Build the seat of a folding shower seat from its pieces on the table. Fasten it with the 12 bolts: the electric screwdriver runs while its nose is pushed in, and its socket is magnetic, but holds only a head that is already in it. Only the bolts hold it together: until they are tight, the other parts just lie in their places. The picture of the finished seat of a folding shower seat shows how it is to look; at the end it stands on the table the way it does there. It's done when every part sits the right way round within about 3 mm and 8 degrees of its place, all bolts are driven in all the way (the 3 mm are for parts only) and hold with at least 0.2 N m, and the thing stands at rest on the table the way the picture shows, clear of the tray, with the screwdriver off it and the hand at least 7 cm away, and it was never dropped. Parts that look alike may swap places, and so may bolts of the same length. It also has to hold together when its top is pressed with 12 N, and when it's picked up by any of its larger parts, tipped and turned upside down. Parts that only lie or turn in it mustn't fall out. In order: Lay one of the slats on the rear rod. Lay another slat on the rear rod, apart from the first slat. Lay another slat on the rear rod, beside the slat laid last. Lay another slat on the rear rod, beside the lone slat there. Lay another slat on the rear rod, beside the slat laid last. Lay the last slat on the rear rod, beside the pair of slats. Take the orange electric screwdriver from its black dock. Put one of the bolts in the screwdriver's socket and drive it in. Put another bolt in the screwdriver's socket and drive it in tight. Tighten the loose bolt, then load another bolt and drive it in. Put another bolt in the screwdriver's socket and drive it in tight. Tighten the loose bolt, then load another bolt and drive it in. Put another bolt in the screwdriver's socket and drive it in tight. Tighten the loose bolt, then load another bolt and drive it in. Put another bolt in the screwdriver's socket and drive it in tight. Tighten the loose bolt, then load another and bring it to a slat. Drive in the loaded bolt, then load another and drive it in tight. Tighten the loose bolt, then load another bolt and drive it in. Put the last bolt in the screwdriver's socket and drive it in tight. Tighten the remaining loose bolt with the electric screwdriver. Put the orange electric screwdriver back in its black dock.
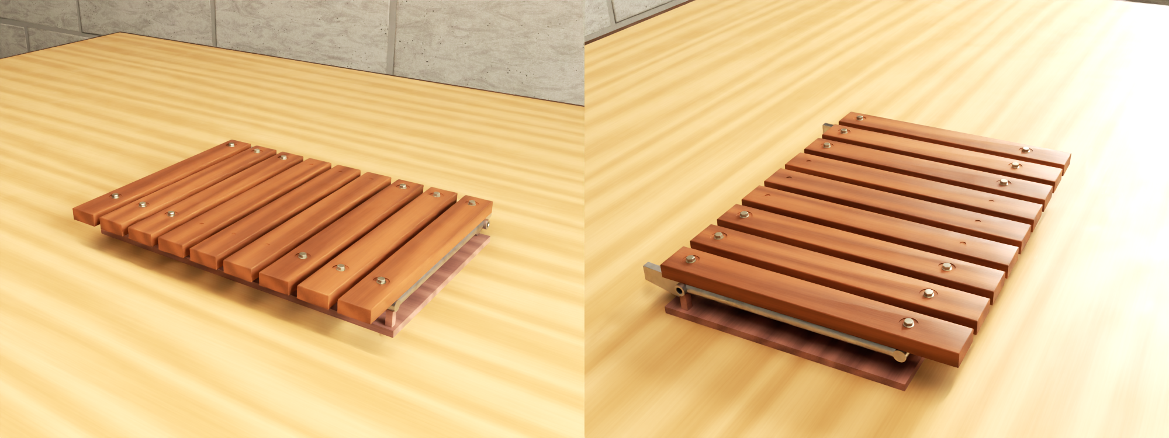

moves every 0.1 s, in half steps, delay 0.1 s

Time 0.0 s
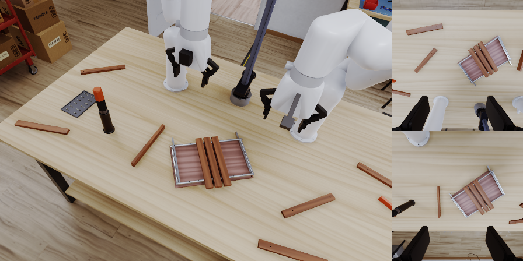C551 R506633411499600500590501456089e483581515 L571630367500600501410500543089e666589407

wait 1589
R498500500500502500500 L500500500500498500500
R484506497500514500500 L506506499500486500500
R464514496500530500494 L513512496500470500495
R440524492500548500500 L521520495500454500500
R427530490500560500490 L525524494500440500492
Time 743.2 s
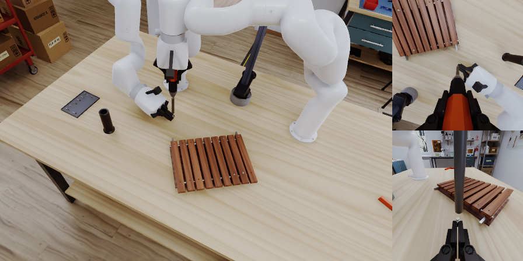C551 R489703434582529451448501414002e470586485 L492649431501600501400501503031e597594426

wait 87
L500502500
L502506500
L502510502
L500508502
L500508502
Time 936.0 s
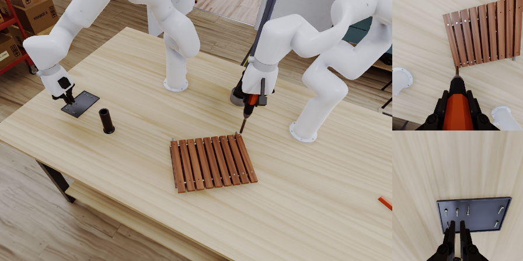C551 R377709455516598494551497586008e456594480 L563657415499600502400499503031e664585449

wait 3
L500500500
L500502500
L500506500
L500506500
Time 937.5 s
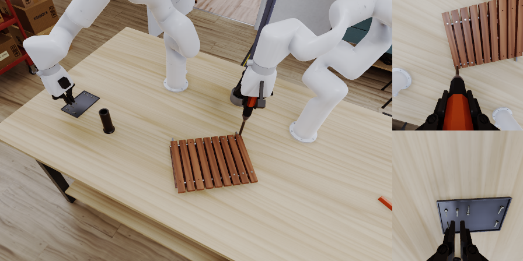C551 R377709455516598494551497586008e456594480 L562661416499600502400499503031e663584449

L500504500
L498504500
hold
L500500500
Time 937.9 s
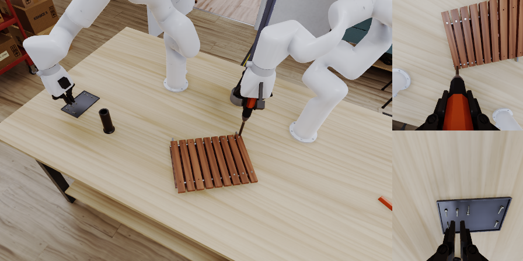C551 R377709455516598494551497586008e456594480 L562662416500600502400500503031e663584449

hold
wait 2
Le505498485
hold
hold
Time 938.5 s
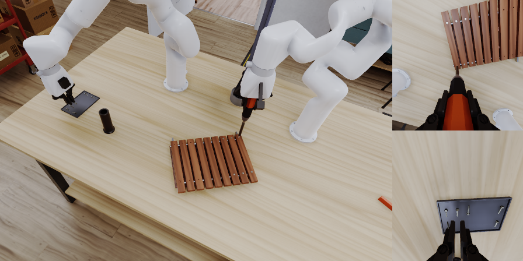C551 R377709455516598494551497586008e456594480 L562662416499600502400499503031e664584447

hold
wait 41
L500500500
L502502500
L502504500
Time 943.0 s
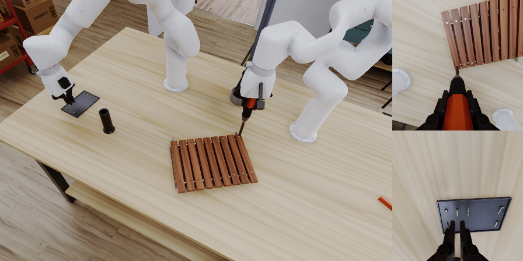C551 R377709455516598494551497586008e456594480 L562662416499600502400499503031e663584447

L502502500
L500502500
L500504500
L500504502
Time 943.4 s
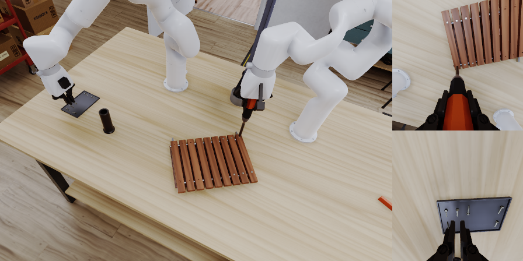C551 R377709455516598494551497586008e456594480 L563663416499600502400499503031e664584447

L502502502
L502502500
L502504500
hold
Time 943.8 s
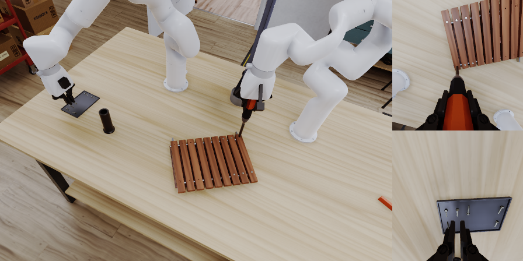C551 R377709455516598494551497586008e456594480 L563664416499600502400499503031e664584447

hold
hold
hold
Le502500490
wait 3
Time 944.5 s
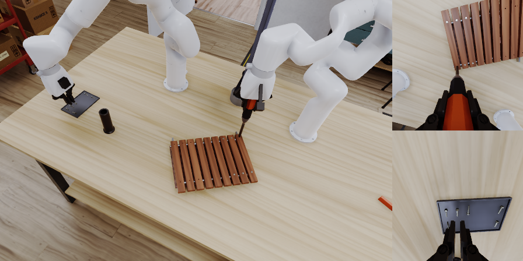C551 R377709455516598494551497586008e456594480 L563664416499600502400499503031e664584446

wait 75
L502508500
L502514500
L502516500
L502514500
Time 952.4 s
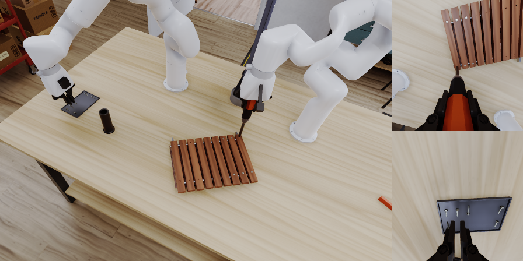C551 R377709455516598494551497586008e456594480 L563665416499600502400499503031e664584445

hold
L504512501
hold
hold
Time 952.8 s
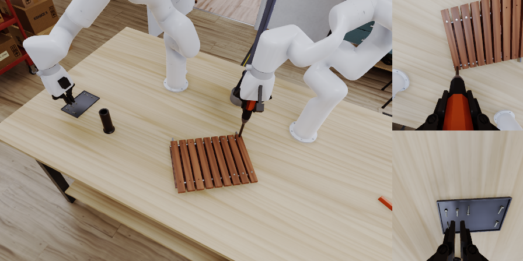C551 R377709455516598494551497586008e456594480 L563665416499600502400499503031e664584445

hold
L502512500
hold
L502512500
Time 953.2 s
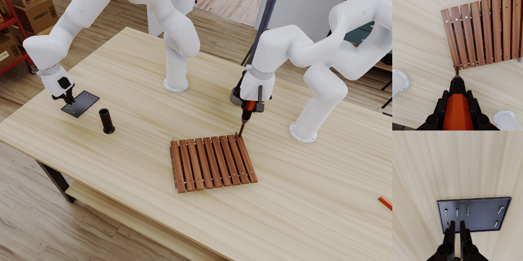C551 R377709455516598494551497586008e456594480 L563665416500600502400499503031e664584445

hold
hold
L502512500
hold
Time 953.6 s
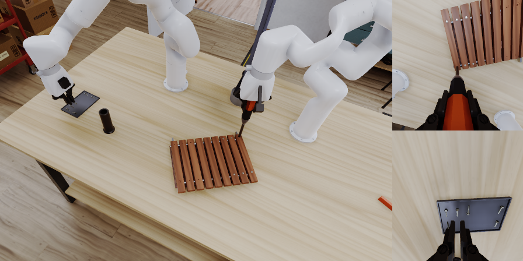C551 R377709455516598494551497586008e456594480 L563665416500600502400499503031e664584445

L504512501
L504512501
hold
L502512500
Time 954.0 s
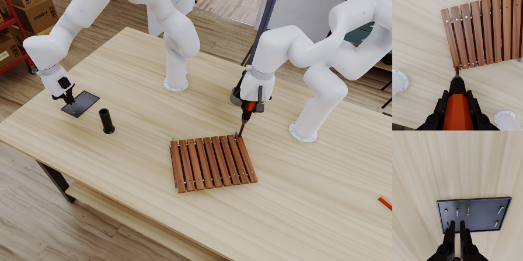C551 R377709455516598494551497586008e456594480 L563666416499600502400499503031e664584445

R502512498
R505528497498498500500 L502512500
R507534497
R504524501 L502514500
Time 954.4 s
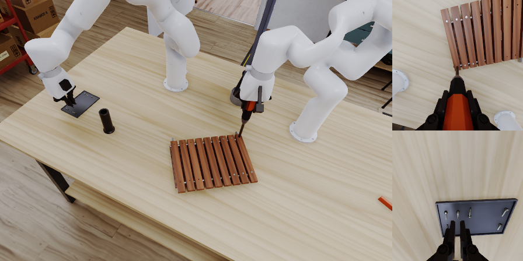C551 R378713455517598494550497587008e455595479 L563666416499600502400499503031e664584445

R502514500
R500510500 L504514503
R500510500
R500508500 L502514500
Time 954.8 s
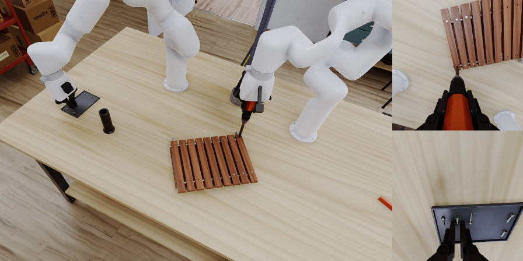C551 R378715455517598493550497587008e454596479 L563666416499600501400499503031e664584445

R502508500 L502514500
hold
R500504502500500500492
hold
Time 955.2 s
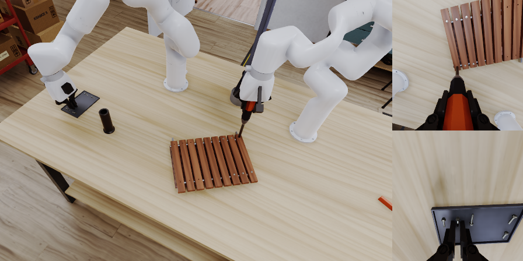C551 R378716455516598493550498587008e454596478 L563666416500600502400500503031e663584445

hold
R502504502
hold
hold
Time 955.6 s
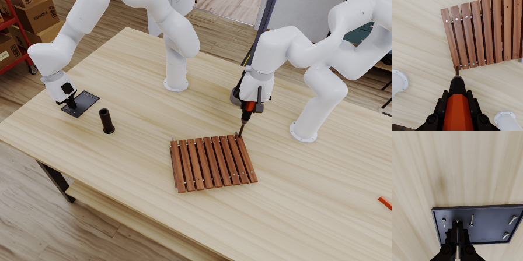C551 R378716455516598493550498587002e454596479 L563666416500600501400500503031e663584445

hold
hold
hold
hold
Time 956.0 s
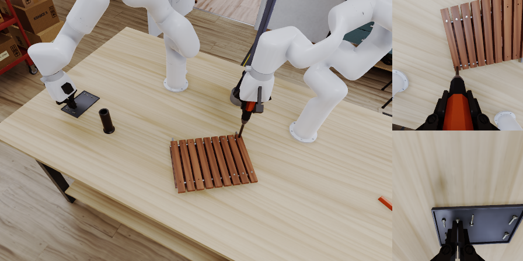C551 R378716455516598493550498587001e454596478 L563666416500600501400499503031e664584445

hold
hold
hold
hold
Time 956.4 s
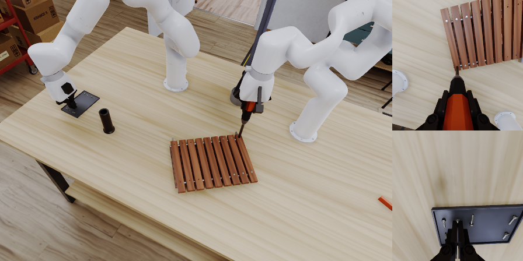C551 R378716455516598493550498587001e454596479 L563667416499600501400499503031e664584445

hold
hold
hold
hold
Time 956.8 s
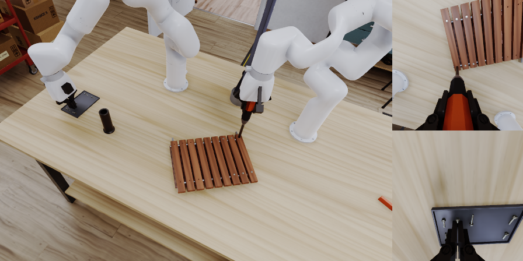C551 R378716455516598493550498587001e454596478 L563667416499600501400499503031e664584445

hold
hold
hold
hold
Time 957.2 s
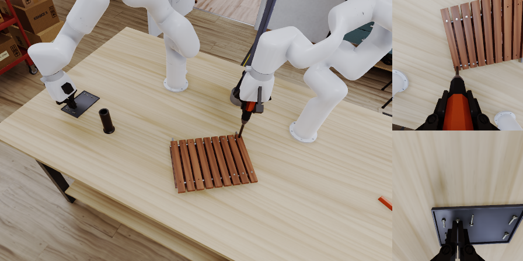C551 R378716455516598493550498587001e454596479 L563667416499600501400499503031e664584445

hold
hold
hold
hold
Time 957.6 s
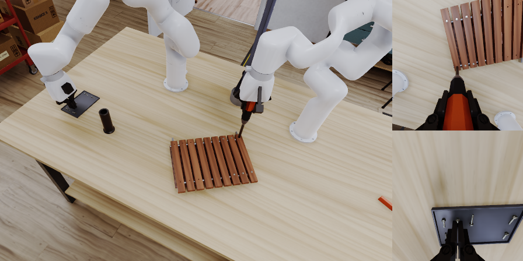C551 R378716455516598493550498587001e454596479 L563667416499600501400499503031e664584445

hold
hold
L502504500
L502490500
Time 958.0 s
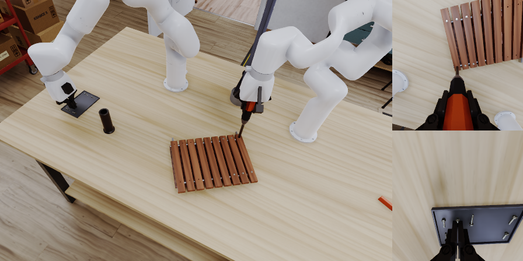C551 R378716455516598493550498587001e454596479 L563666416499600501400499503031e664584445

L503478496
L507474485500496500500
L508470461500492498500
L511476433500486500500
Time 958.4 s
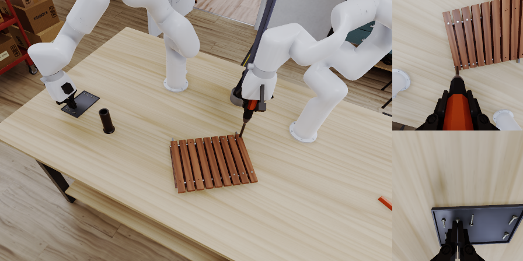C551 R378716455516598493550498587001e454596478 L564663414499600501400499502031e665584446

L513482411500482500500
L515480397500480500500
L517482393500478500500
L519480394500478500500
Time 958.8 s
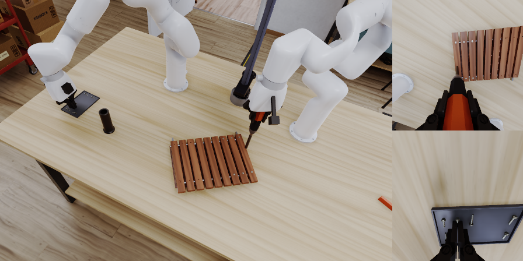C551 R378716455516598493550498587001e454596479 L567658392499600502401499487031e660583445

L516482403500480500500
L509484420498484500500
L505492444498488500500
L501504470
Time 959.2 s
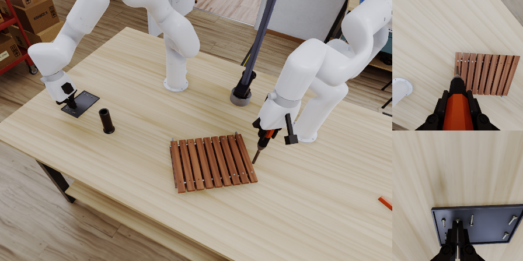C551 R378716455516598493550498587001e454596479 L570656375499600502403499475031e654581441

L500510488
L500508498
L500500500500498500500
hold
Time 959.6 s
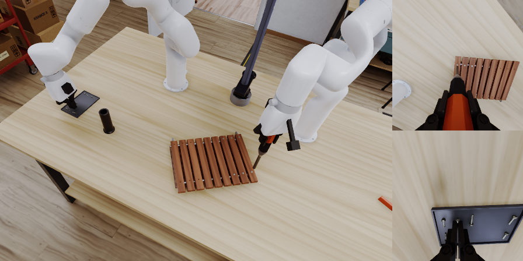C551 R378716455516598493550498587001e454596479 L570658374499600502404500473031e653581440

hold
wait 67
L500502500
L500506500
L500508500
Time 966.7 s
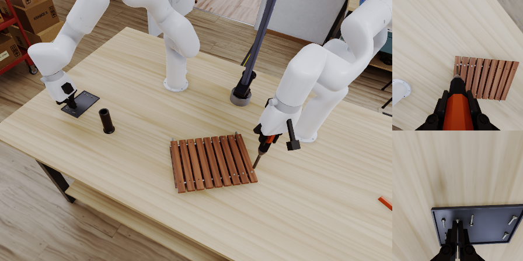C551 R378716455516598493550498587001e454596479 L570658374499600502404499473031e653581440

L500508498
L500508498
L500508500
L500506500
